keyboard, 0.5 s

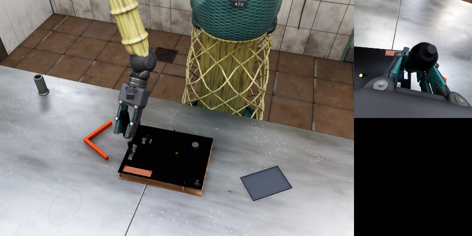R -170 828 729, -26 76 -59, -90 2 43, 29. Base. Camera 1762, 0 73 69, 100 0 0

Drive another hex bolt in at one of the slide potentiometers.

> x29
